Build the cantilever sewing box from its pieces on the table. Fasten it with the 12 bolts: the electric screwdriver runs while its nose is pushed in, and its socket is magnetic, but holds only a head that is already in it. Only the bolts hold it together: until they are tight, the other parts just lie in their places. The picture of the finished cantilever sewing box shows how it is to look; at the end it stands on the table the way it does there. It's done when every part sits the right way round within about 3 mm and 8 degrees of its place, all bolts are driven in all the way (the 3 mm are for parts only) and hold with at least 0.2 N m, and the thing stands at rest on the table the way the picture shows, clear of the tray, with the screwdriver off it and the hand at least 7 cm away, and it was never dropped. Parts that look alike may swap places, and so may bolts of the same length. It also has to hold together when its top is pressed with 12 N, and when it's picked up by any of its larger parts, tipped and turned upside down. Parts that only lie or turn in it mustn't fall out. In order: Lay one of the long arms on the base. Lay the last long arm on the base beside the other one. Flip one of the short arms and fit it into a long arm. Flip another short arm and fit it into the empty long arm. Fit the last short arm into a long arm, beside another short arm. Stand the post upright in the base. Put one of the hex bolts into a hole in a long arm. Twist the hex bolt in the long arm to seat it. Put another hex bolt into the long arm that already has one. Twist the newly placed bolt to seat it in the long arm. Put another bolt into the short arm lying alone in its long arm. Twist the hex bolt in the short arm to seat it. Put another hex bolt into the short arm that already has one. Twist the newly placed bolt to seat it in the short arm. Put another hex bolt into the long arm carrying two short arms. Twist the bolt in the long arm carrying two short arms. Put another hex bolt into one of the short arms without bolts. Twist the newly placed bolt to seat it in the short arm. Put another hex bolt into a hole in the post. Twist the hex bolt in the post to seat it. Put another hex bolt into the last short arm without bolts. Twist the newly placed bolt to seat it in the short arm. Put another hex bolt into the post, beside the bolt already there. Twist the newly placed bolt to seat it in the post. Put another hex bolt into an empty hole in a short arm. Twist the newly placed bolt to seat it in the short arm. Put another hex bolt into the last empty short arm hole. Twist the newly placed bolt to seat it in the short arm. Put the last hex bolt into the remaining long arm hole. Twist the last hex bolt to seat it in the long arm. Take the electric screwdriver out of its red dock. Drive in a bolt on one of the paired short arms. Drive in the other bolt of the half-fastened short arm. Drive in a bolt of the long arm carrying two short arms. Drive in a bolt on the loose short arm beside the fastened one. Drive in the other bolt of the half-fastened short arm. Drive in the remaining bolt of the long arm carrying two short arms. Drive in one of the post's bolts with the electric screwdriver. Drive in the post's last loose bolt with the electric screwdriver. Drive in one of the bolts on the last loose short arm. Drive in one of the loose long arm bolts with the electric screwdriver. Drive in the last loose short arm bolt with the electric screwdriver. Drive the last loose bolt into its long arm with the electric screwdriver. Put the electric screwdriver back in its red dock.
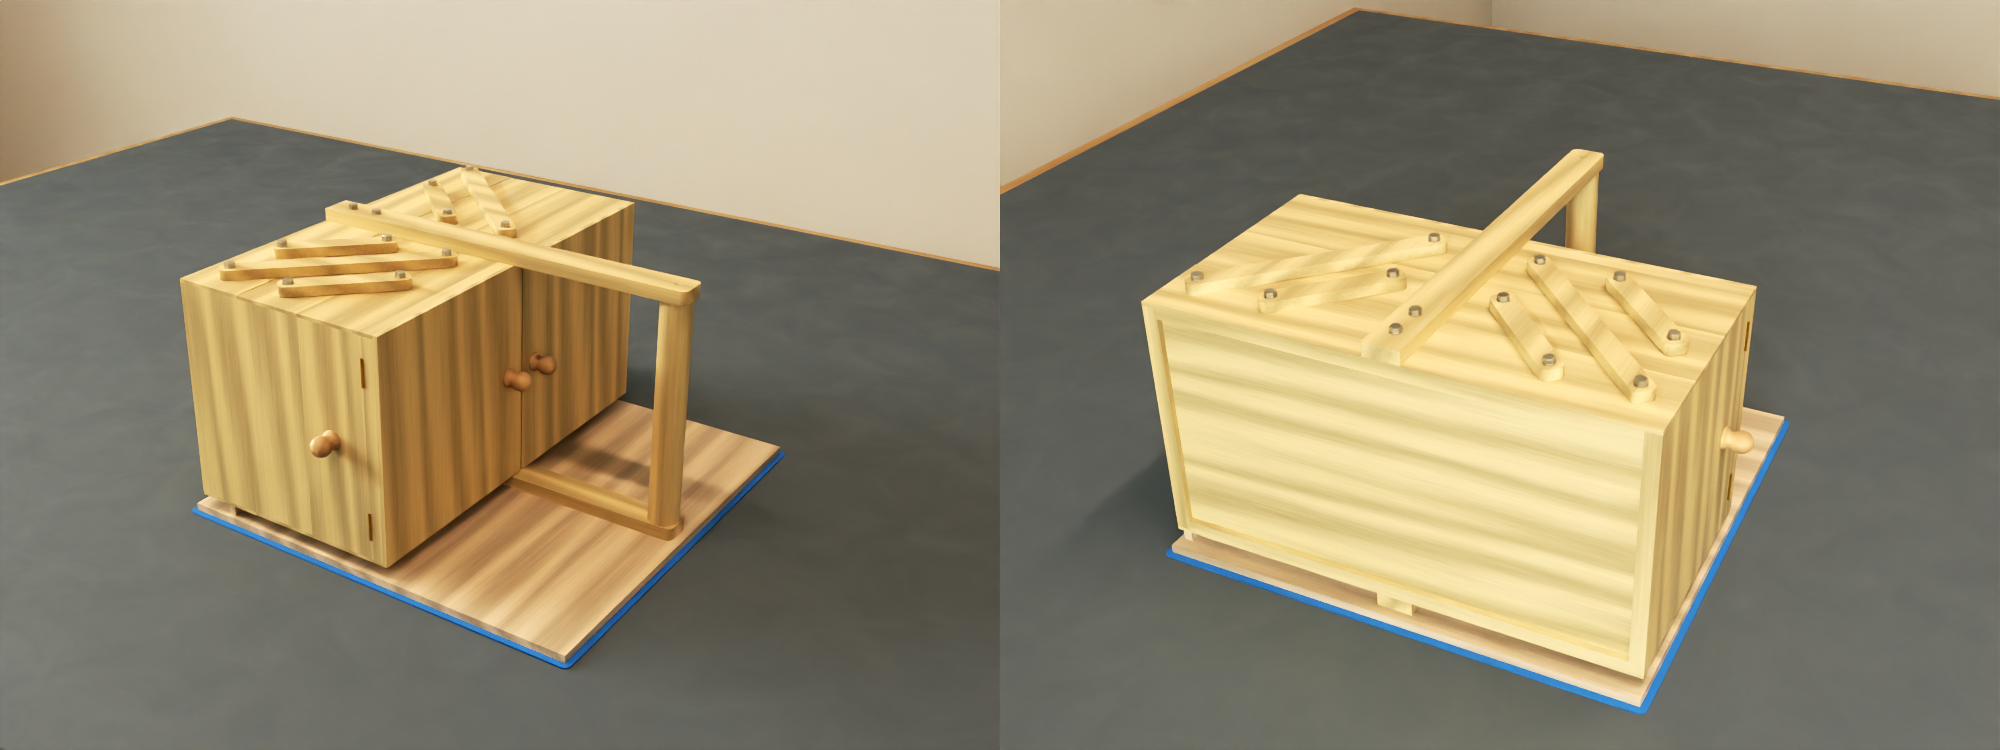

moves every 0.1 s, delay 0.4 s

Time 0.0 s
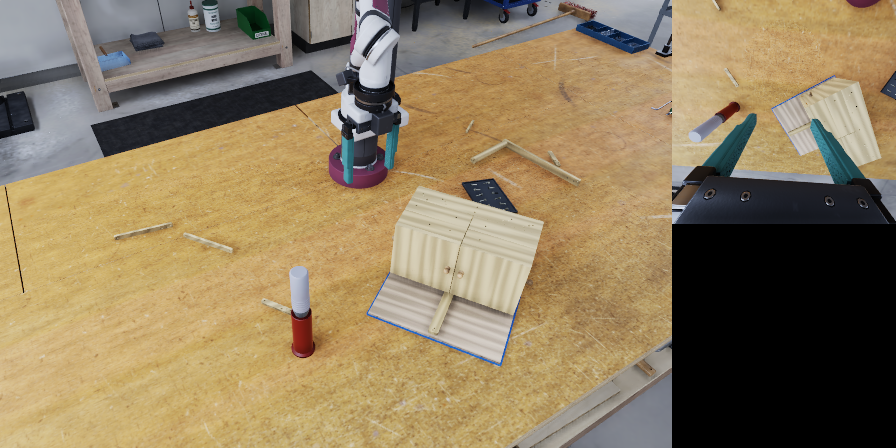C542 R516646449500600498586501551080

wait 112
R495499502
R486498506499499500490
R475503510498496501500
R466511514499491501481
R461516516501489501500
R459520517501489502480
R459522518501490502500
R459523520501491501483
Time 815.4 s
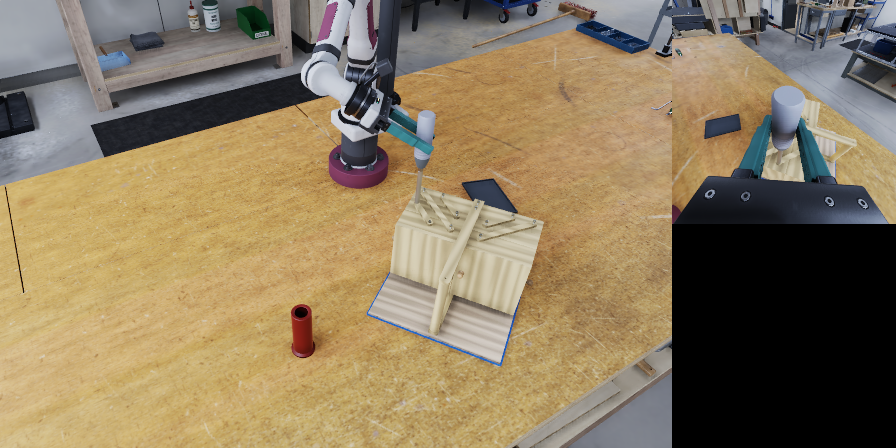C542 R546642467586549485483501402033

R500503500
hold
hold
hold
R500503500
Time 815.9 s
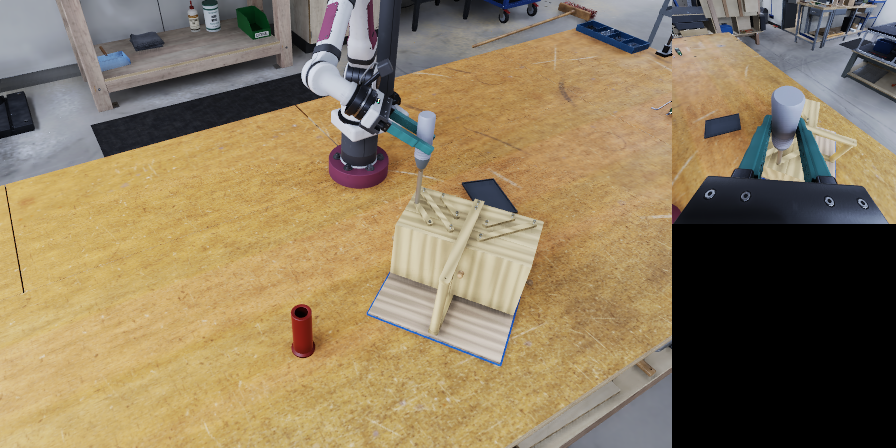C542 R546642467586549485483501402033

hold
hold
hold
hold
R501503500
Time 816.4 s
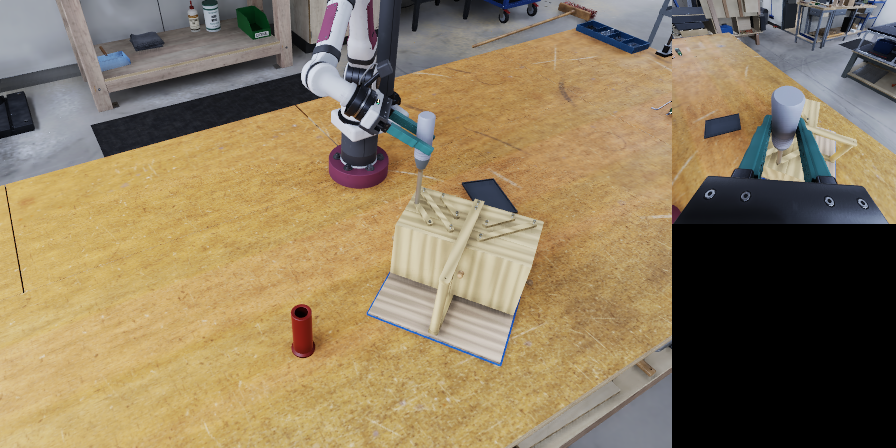C542 R546642467586549485483501402033

hold
R500503500
hold
hold
hold
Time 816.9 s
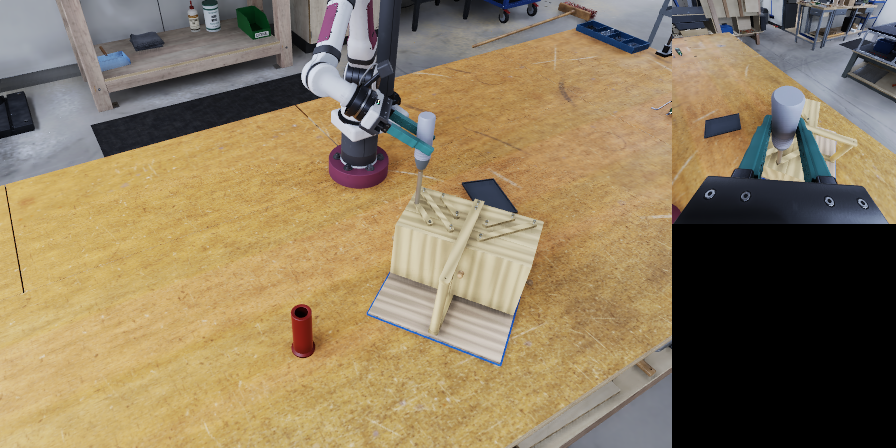C542 R546643467586549486483501402033

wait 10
R500502500
R500496500
R501490501
R505486506
R508483511
R512489516
R514496519
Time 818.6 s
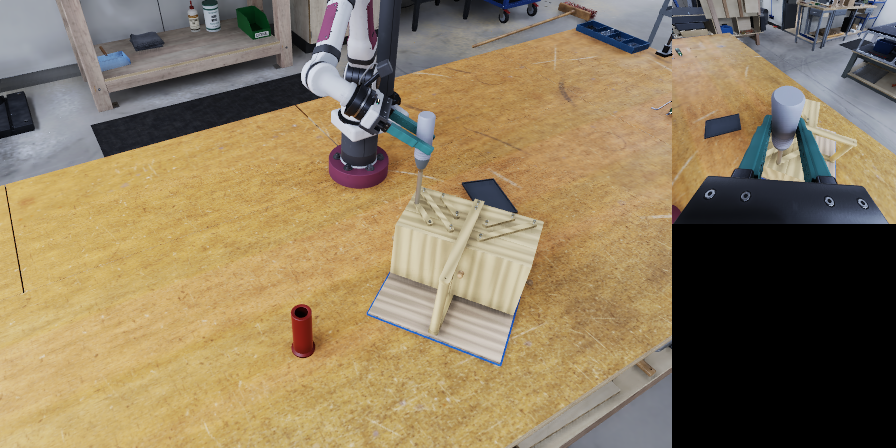C542 R546642467586549486483501401033

R512498517500500501500
R509499513
R505499506
R501499502500499500500
hold
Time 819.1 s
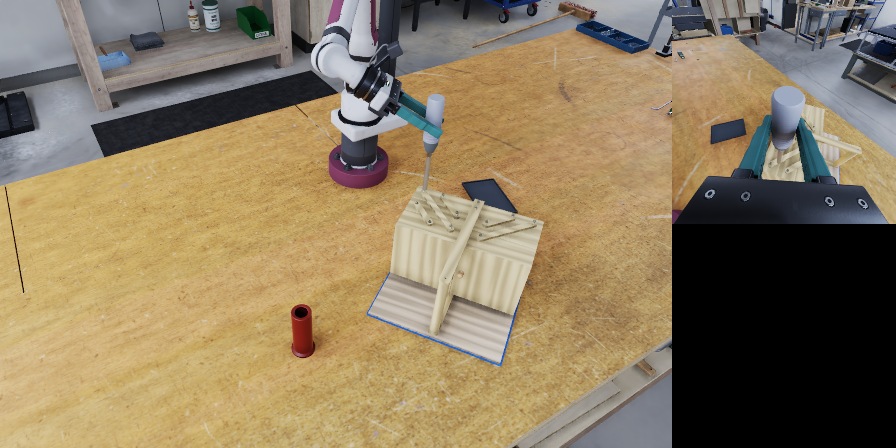C542 R551636474586550485482501402033

hold
hold
hold
hold
hold
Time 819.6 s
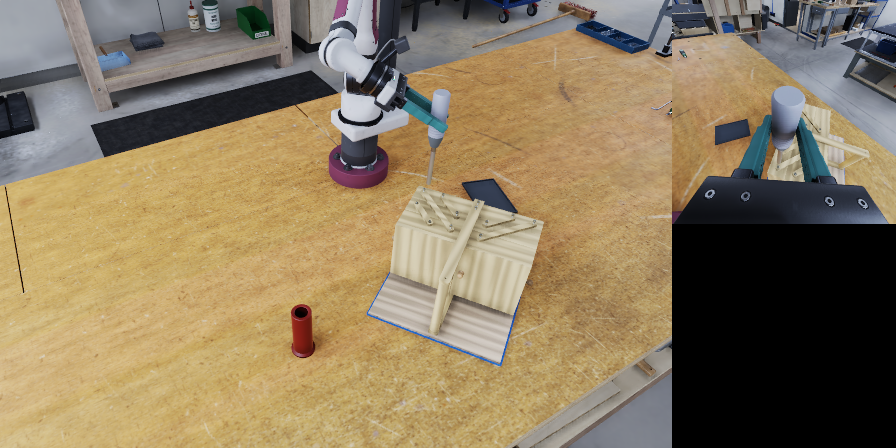C542 R554636477585551485483500401033

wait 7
R498501500
R496503500501500501500
R496504500
R498505500
R500504500
R500503500
hold
R500502500
R500502500
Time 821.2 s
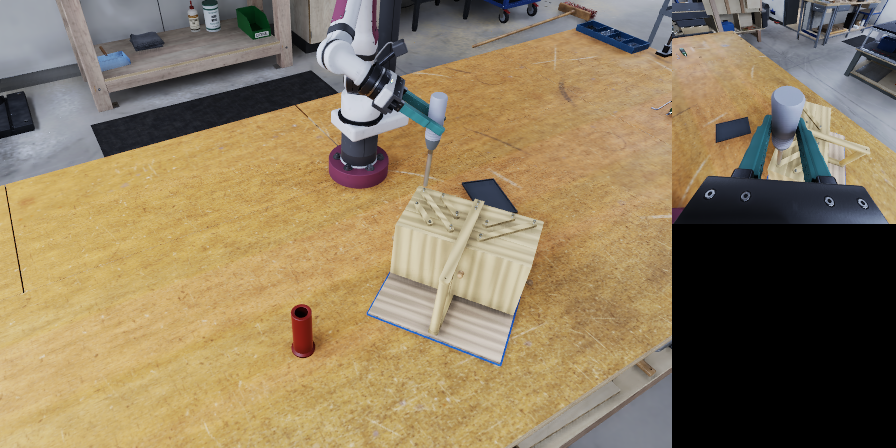C542 R552638477584552486483501401033

hold
R499501500
R500501500
R500502500
hold
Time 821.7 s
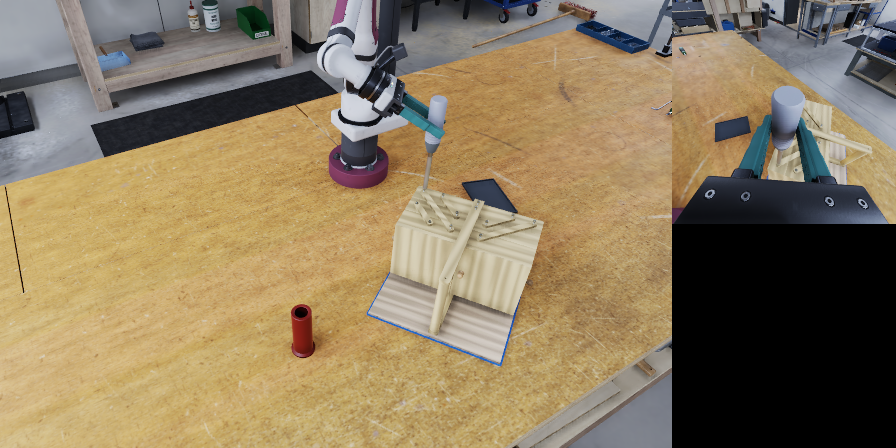C542 R553639477584552486483501401033

R500502500
R500503500
hold
hold
R501503500
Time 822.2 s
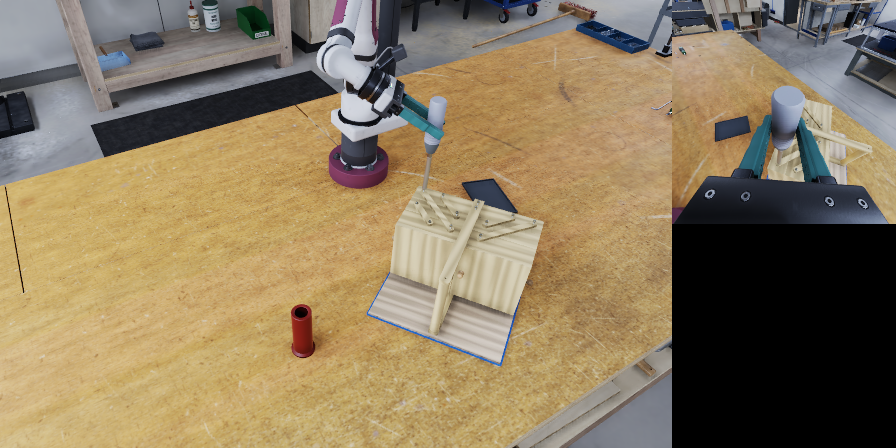C542 R552640477584552486483501402033

R501503501
hold
R500502500
hold
R500502500
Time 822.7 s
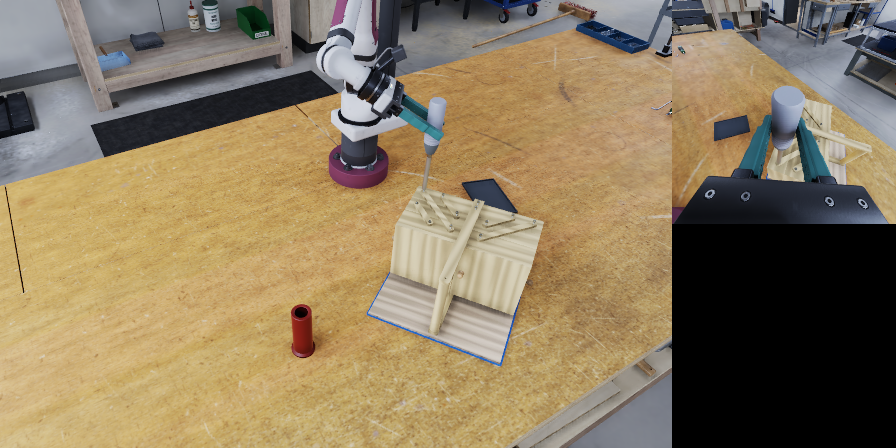C542 R552640477584552486483501402033

hold
R500502500
hold
R500502500
hold
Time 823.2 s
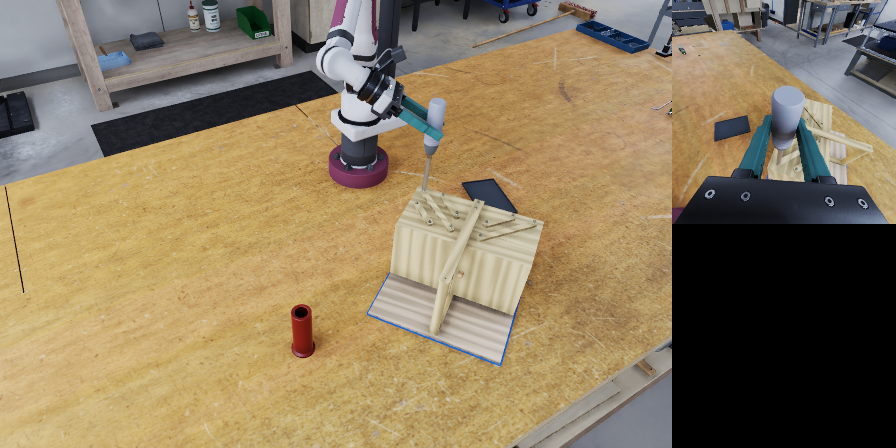C542 R552641477585552486483501402033

hold
hold
hold
hold
R500502500
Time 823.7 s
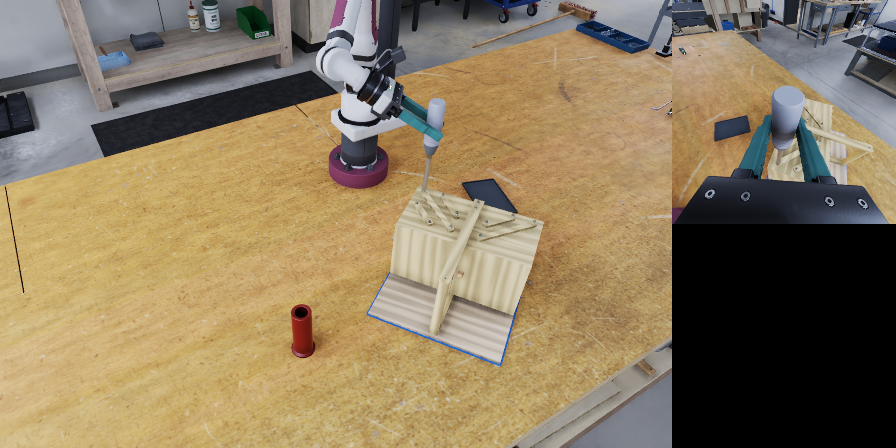C542 R552641477585551486483501402033

R500503500
hold
hold
hold
hold
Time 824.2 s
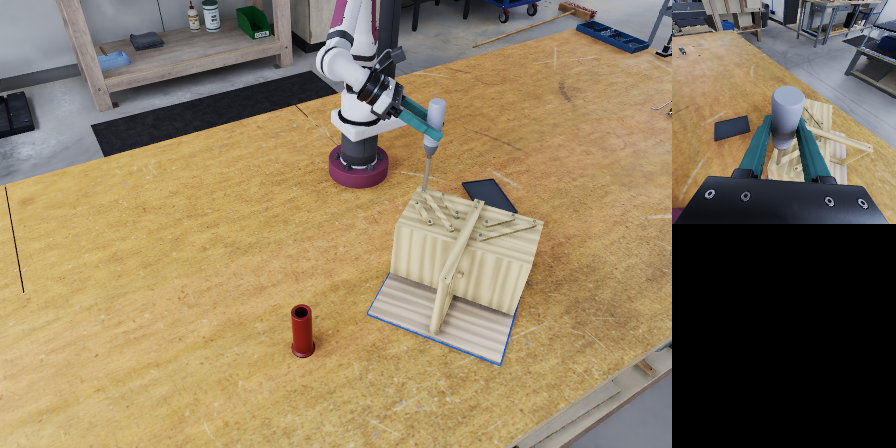C542 R552641477585551486483501402033

R501503500
hold
hold
R500502500
hold
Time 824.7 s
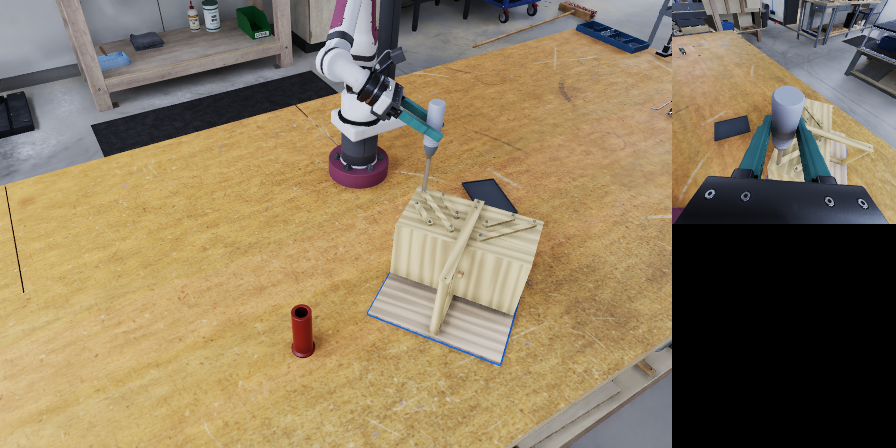C542 R552641477585551486483501402033

R500503500
hold
hold
hold
hold
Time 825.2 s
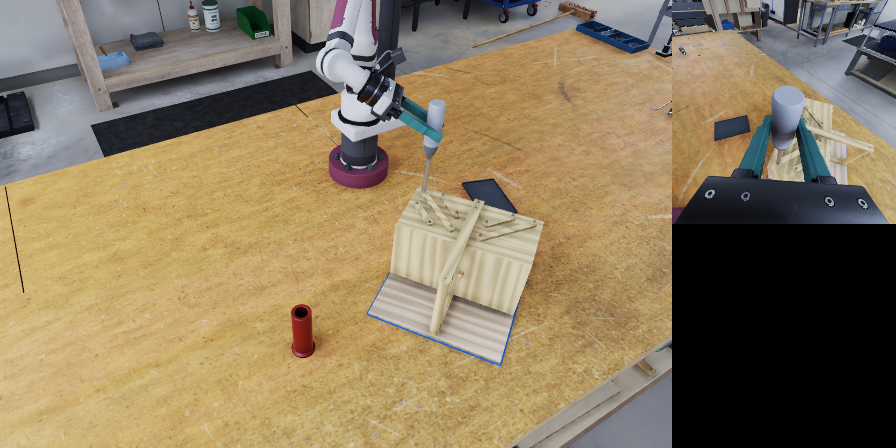C542 R552642477585551486483501402033

R500503500
hold
hold
hold
R501503500
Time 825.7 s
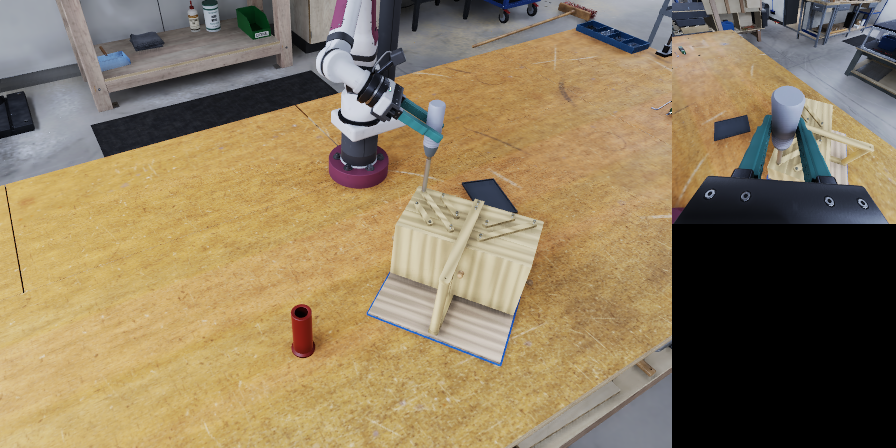C542 R552642477585551486483501402033

hold
hold
hold
R500503500
hold
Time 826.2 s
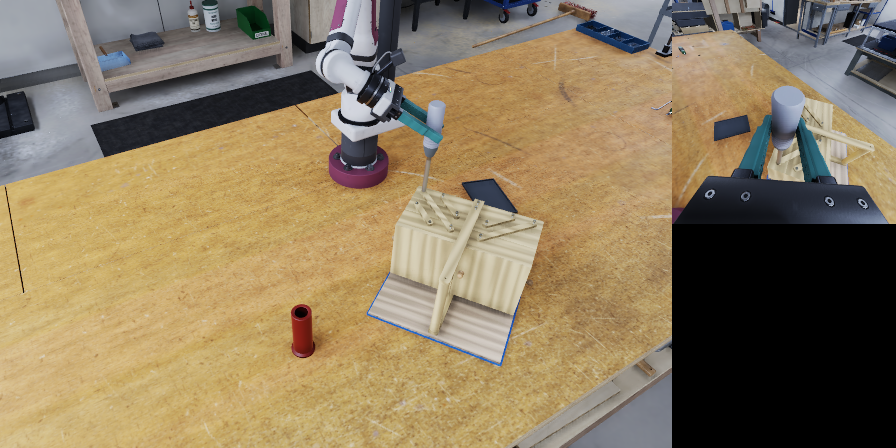C542 R552642477585551486483501402033

hold
hold
hold
hold
R501503500
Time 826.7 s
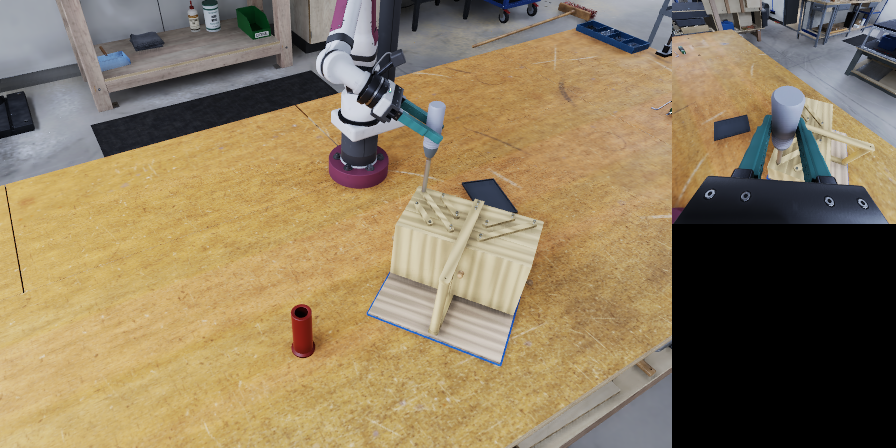C542 R552642477585551486483501402033

R500503500
hold
hold
R501503500
hold
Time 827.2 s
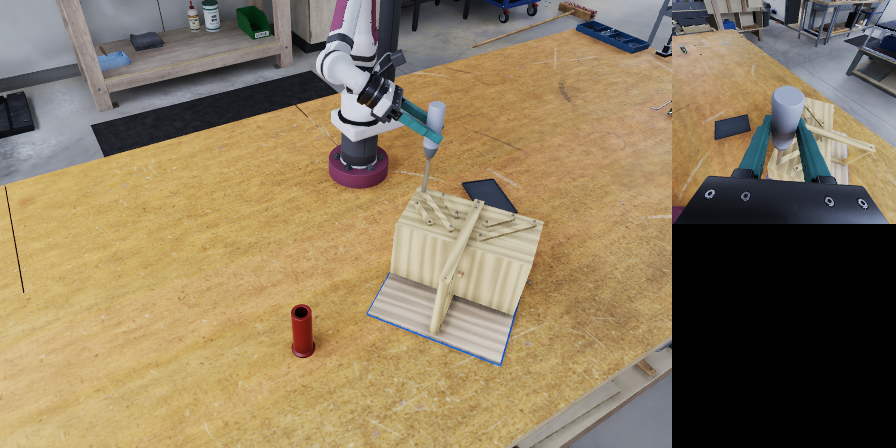C542 R552643477585552486483501401033

hold
R500503500
hold
hold
hold
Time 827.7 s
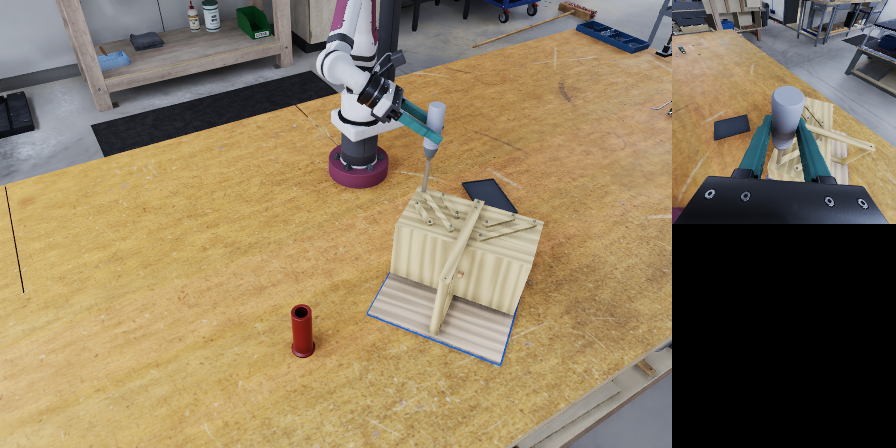C542 R552643477584552486483501402033

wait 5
R501501500
R501496500
R503490500
R508485497
R514483494
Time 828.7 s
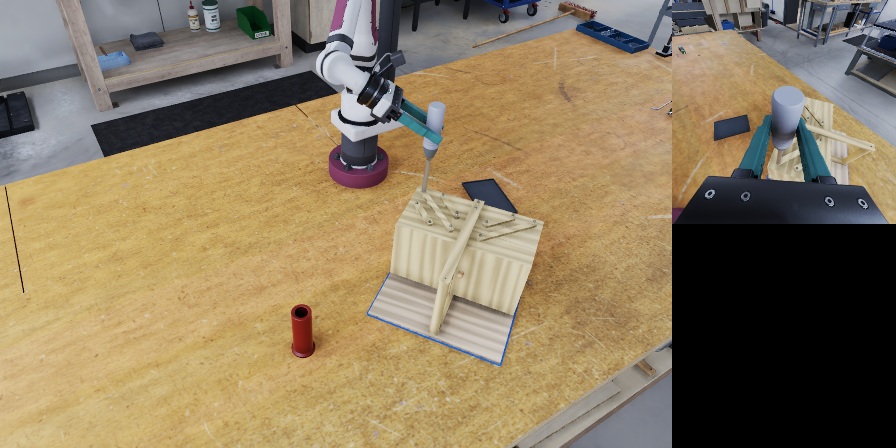C542 R552643477585551486483501402033

R520490491
R522496490
R518498492500500498500
R512499494
R506499497
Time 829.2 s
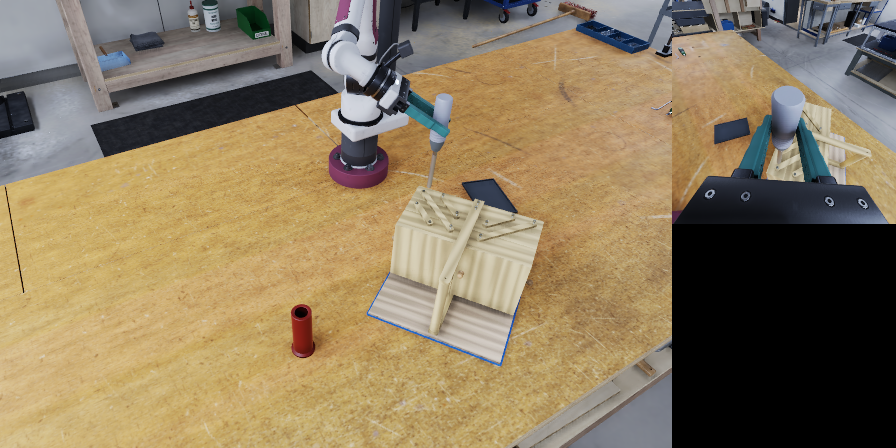C542 R556637476584552486483501401033

hold
hold
hold
hold
hold
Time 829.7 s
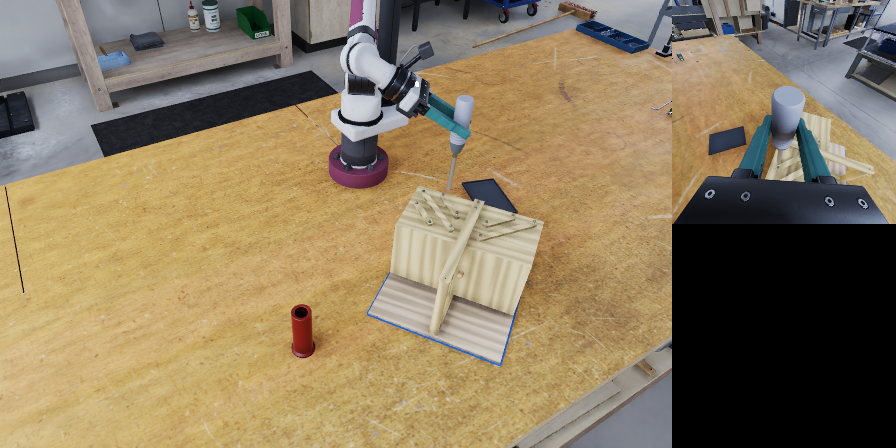C542 R564636472585551486483502401033

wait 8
R499501500
R496503501500500501500
R494504502
R496504501
R499504500
R500503500
R500502500
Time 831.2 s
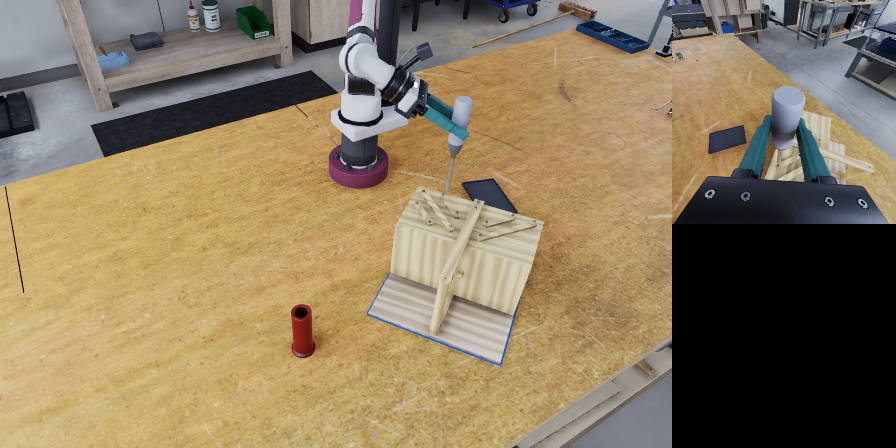C542 R563637472585552486483501401033

R500501500
R500501500
R500501500
R499501500
R499501500
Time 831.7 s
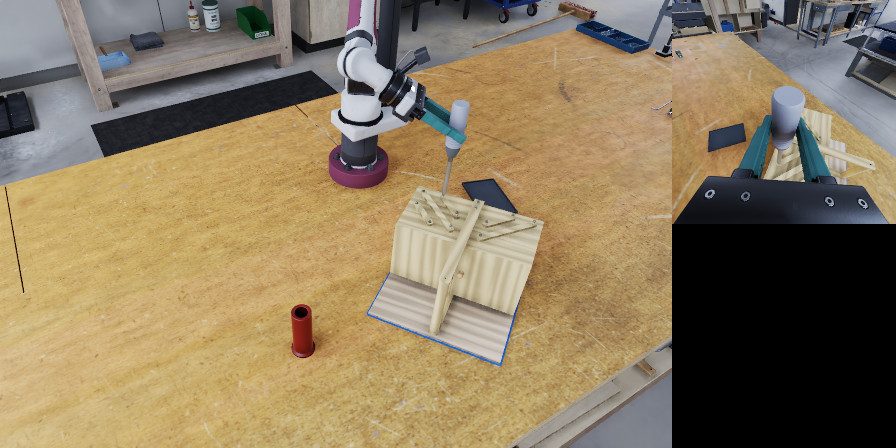C542 R562639472585552486483501401033

R500501500
R501502500
hold
R500502500
R500503501
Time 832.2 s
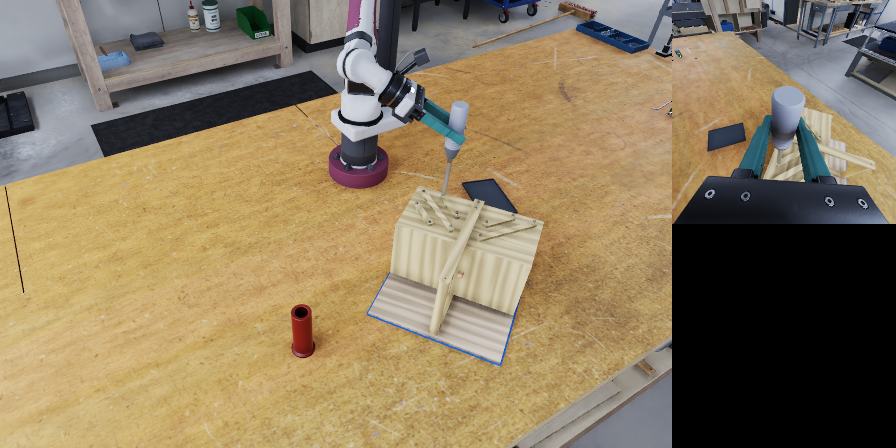C542 R562640472585552486483501401033

hold
R501503500
hold
hold
hold
R500502500
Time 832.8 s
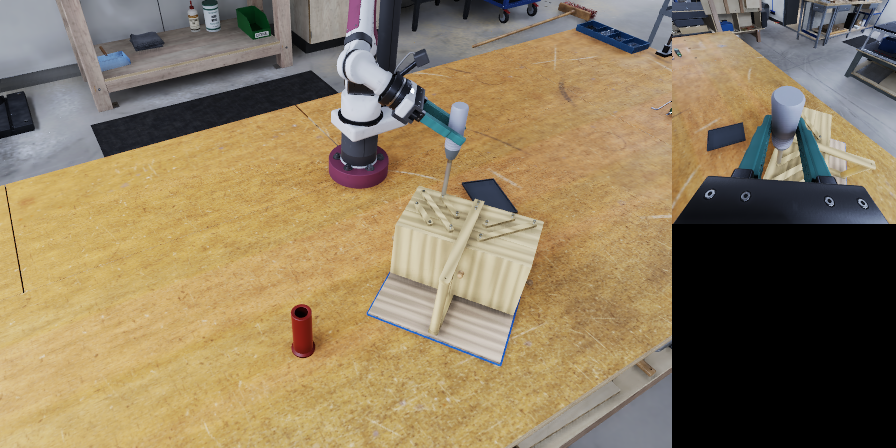C542 R562640472585552486483501401033

hold
R500502499
hold
hold
R500503500
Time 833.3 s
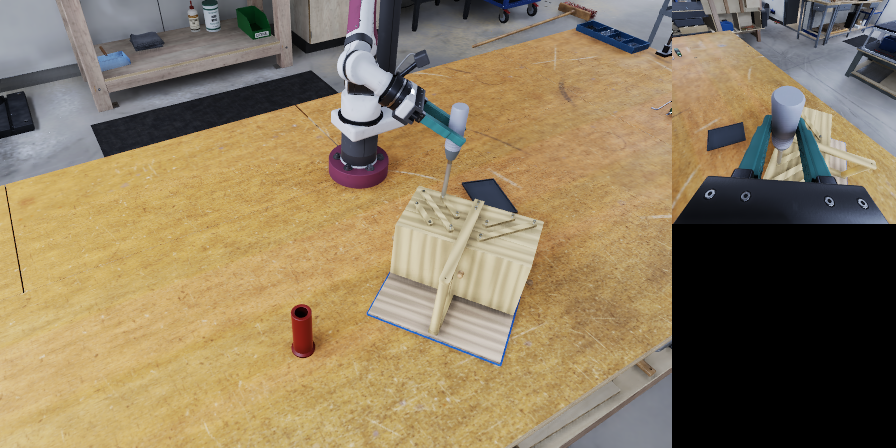C542 R562641472585552486483501401033

hold
hold
hold
hold
hold
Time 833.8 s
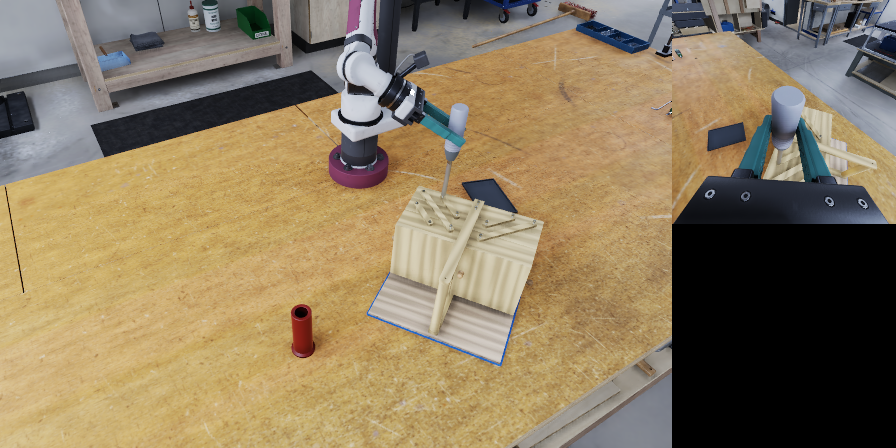C542 R562641472585551486483502401033

hold
R501502500
R501503500
hold
hold
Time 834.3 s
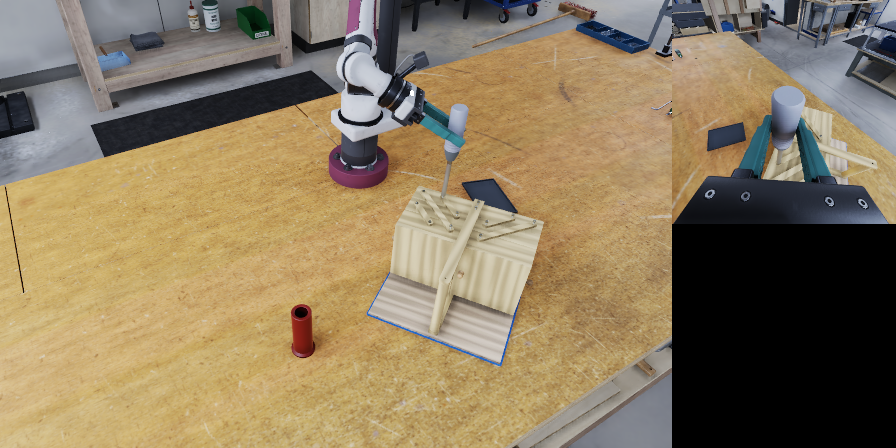C542 R562641472585551486483502401033

hold
R500502500
R500503500
hold
hold
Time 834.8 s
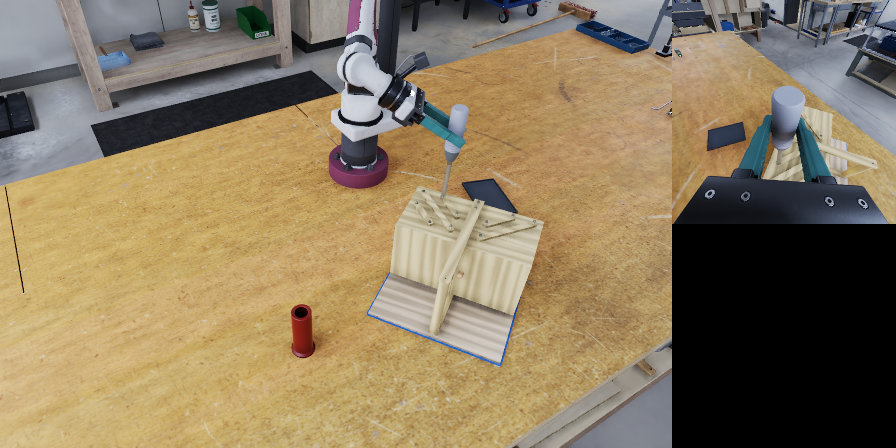C542 R562641472585552486483502401033

hold
hold
hold
R500503500
hold
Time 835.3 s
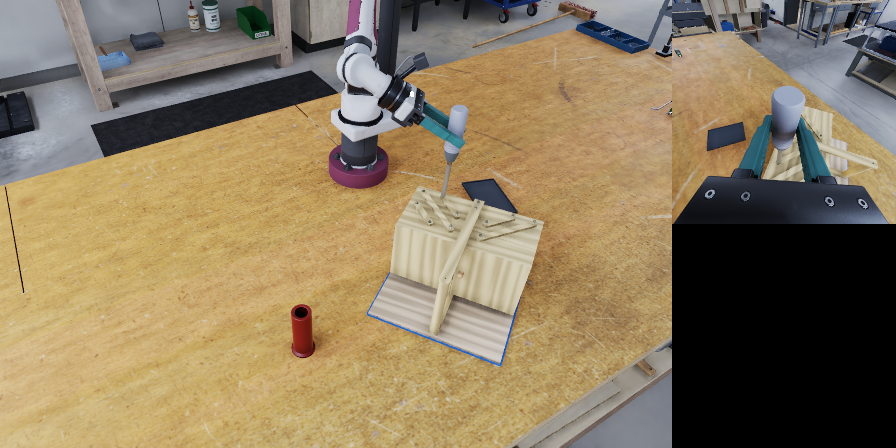C542 R562642472585551486483502401033

hold
hold
hold
R501503500
hold
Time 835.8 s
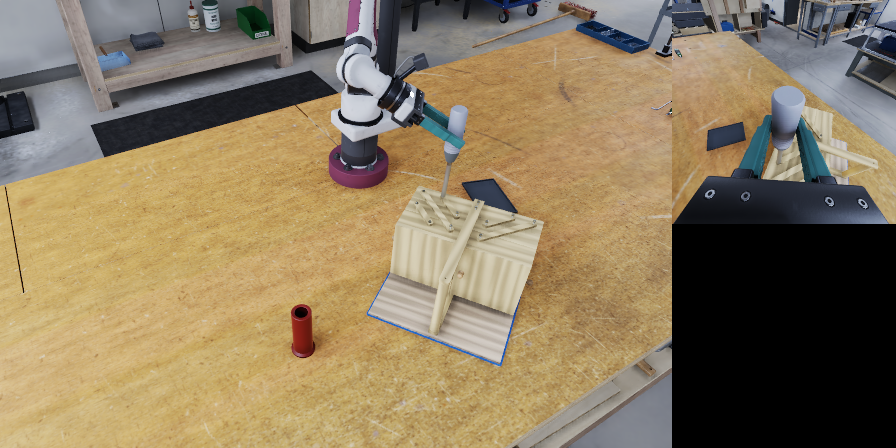C542 R562642472585551486483502401033

hold
hold
hold
hold
R500503500
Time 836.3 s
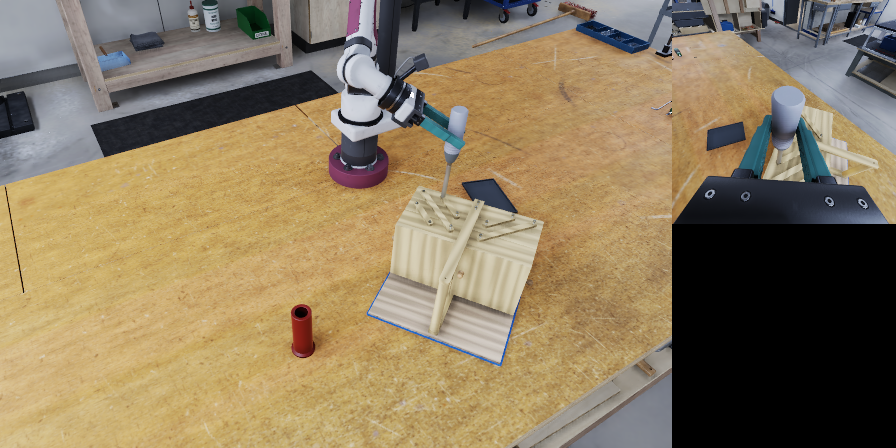C542 R562642472585552486483502401033

hold
hold
hold
hold
R500503500
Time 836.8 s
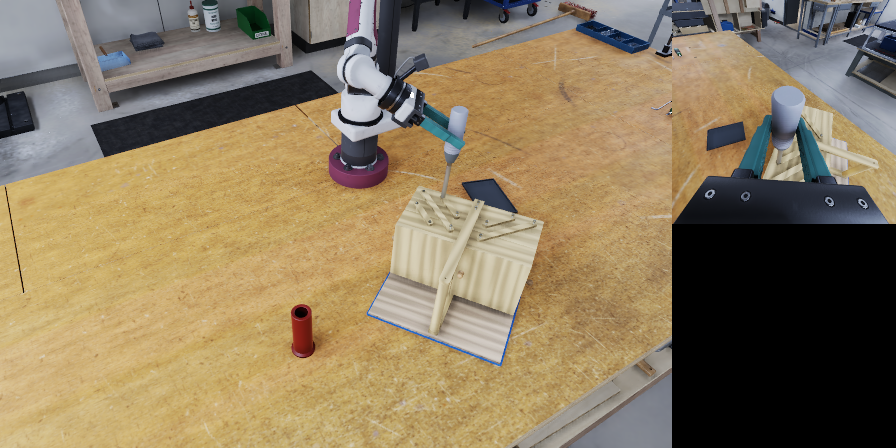C542 R562642472585552486483502401033

hold
hold
R501503500
hold
hold
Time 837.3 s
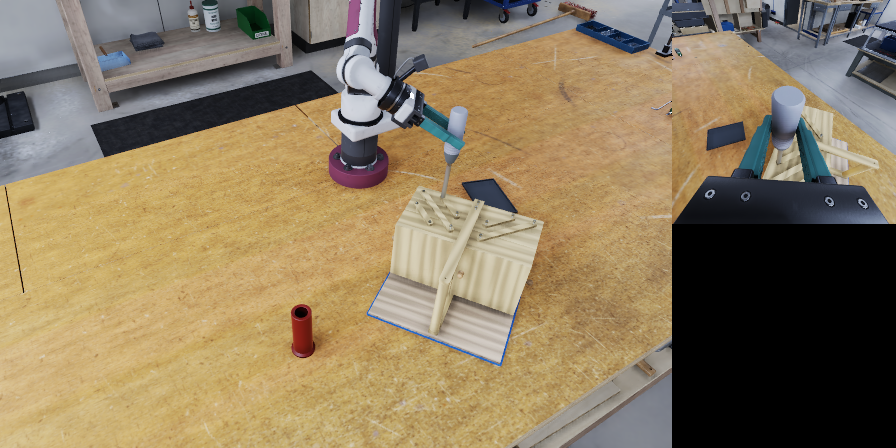C542 R562642472585551486483501401033

R500503500
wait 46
R501497499
R502491498
R504487492
R507482484
R510488477
R513495471
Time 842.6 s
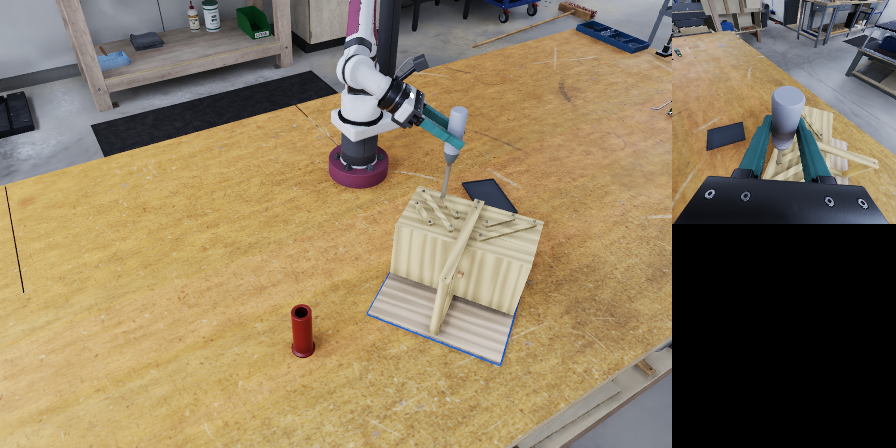C542 R562642472585551486483502401033

R511498473
R508499480
R504499488499501499500
hold
hold
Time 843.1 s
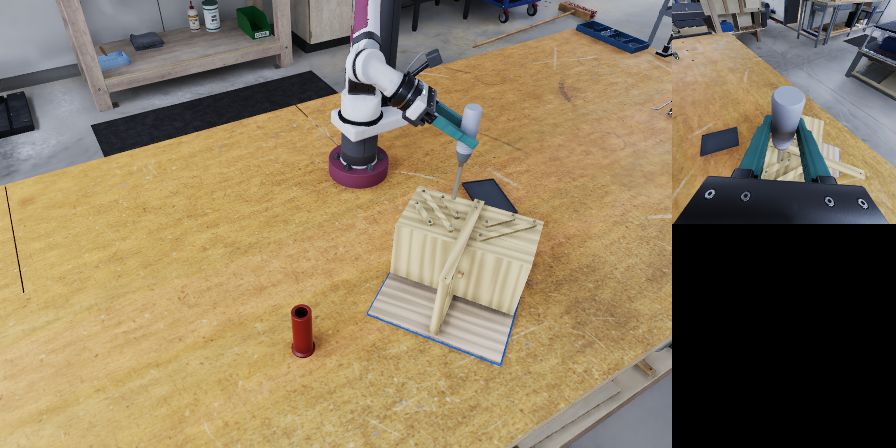C542 R567636462584552487484502401033

hold
hold
hold
hold
hold
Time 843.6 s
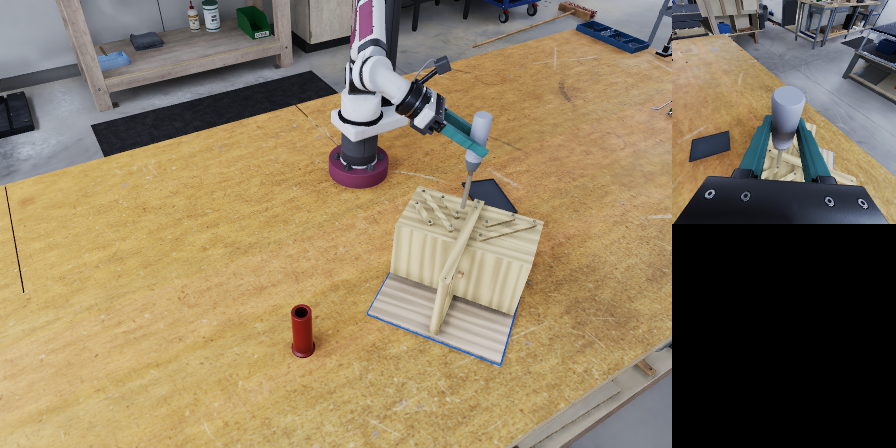C542 R569636457585551486483501401033

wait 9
R498501501
R494503503499500499500
R493504503
R496504501
R499504500
R500503500
R500502500
R500501500
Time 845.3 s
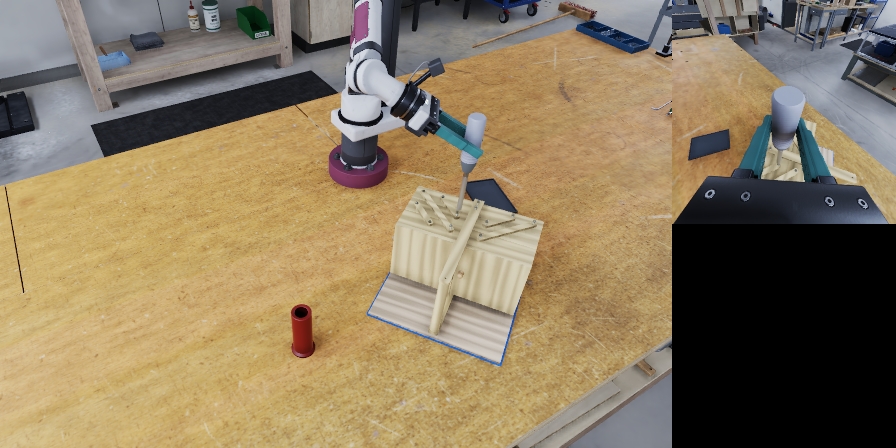C542 R567638458585550485483500401033

R500501500
hold
R500501500
R499501500
R499502500
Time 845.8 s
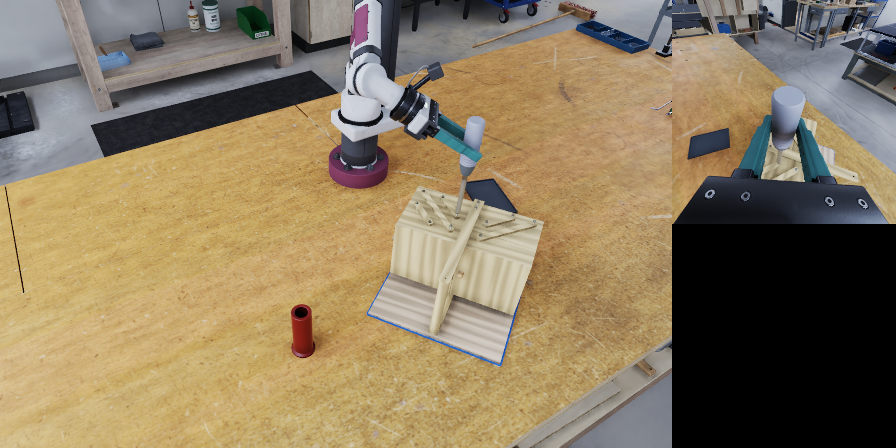C542 R567639457585550486483501401033

R500503500
hold
R500503501
hold
R500503500
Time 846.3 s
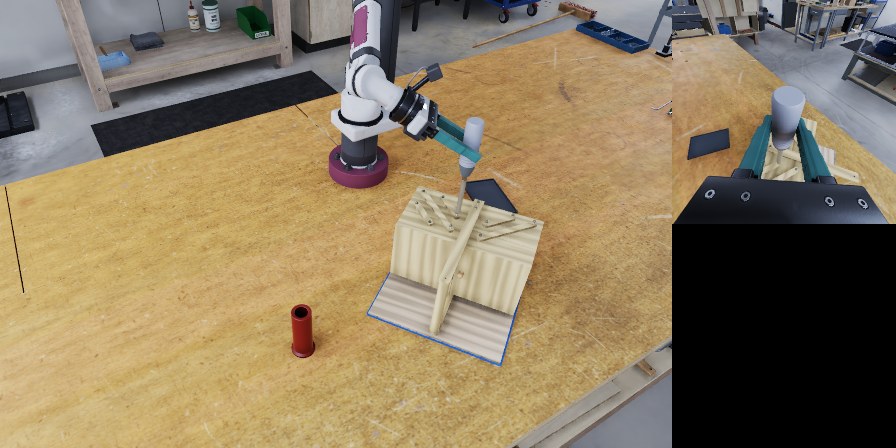C542 R567640457585550486483501401033

hold
R500503500
hold
hold
R501503500
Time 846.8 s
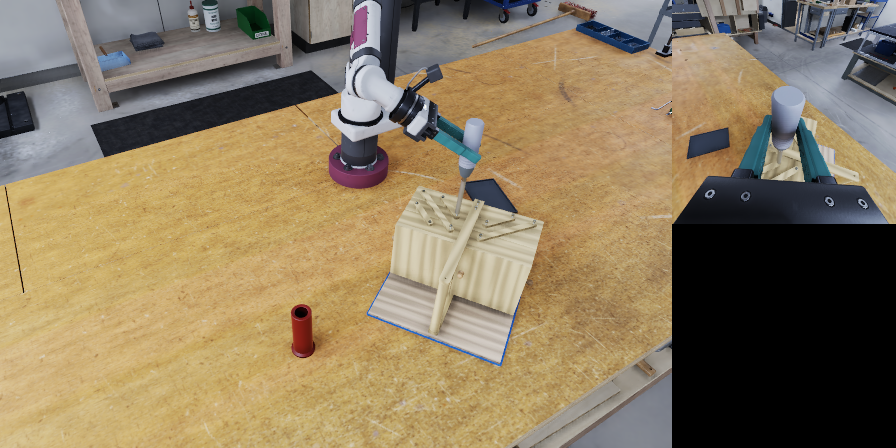C542 R567640458585550486483501401033

hold
hold
hold
R500503500
hold
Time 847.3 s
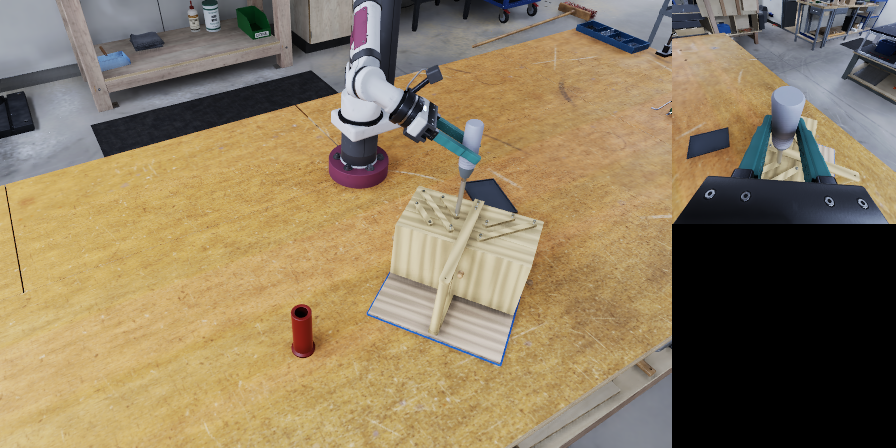C542 R567641457585550486483501401033

hold
hold
hold
hold
hold
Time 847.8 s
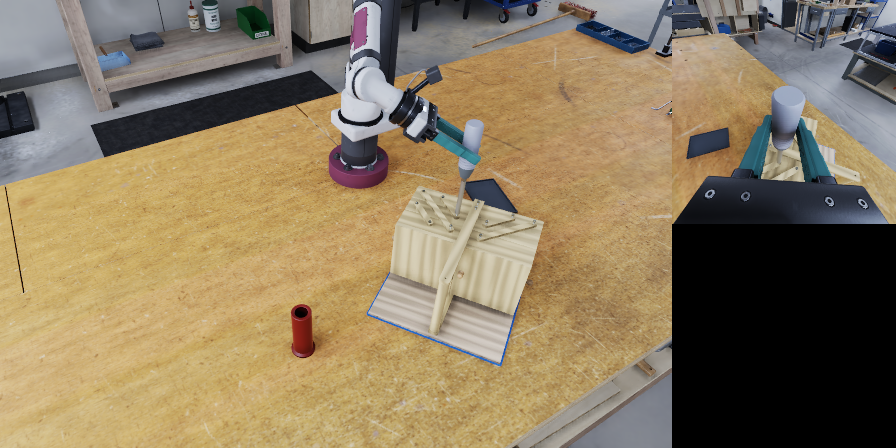C542 R567641457585550486483501401033

hold
R500503501
R500504500
hold
hold
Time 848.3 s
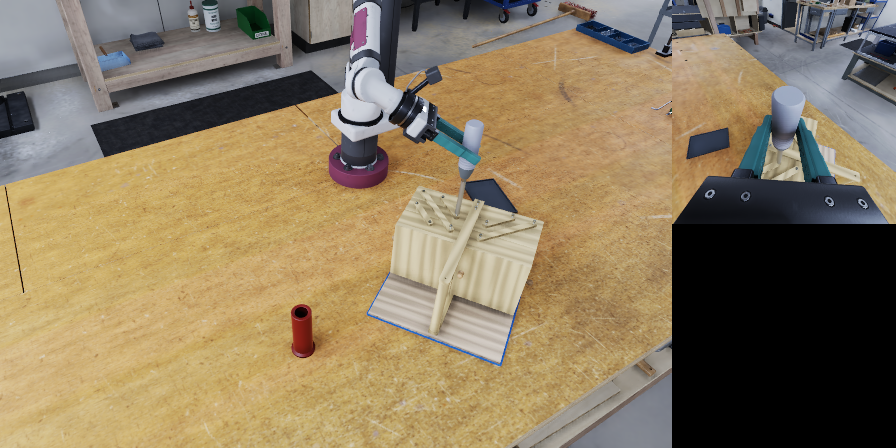C542 R567641457585550486483501401033

hold
hold
hold
R501503500
hold
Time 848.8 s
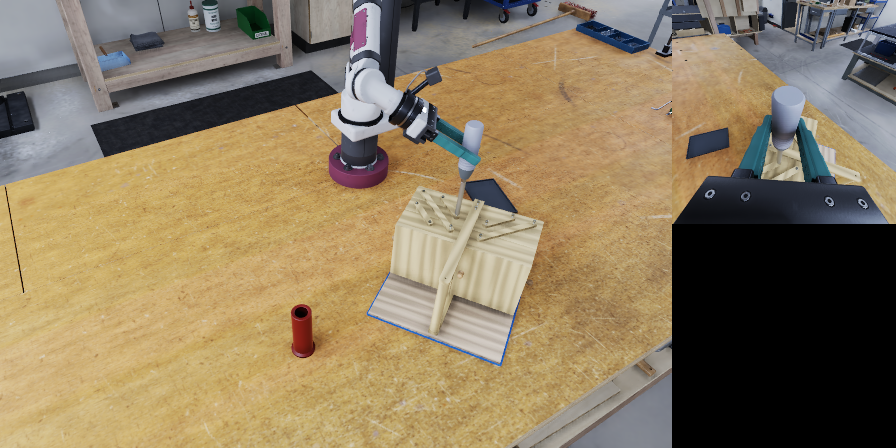C542 R567641457586550486483501401033

R500503500
hold
R500503500
hold
hold
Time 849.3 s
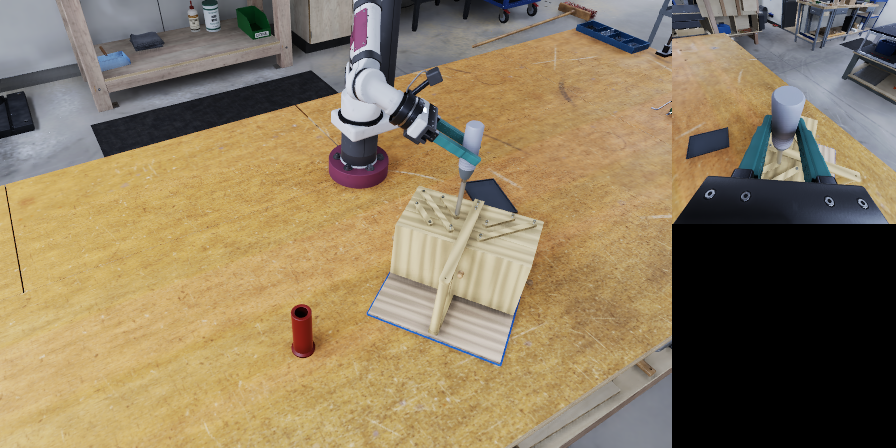C542 R567642457585550486483501401033

R500503500
hold
R500503500
hold
R500503501
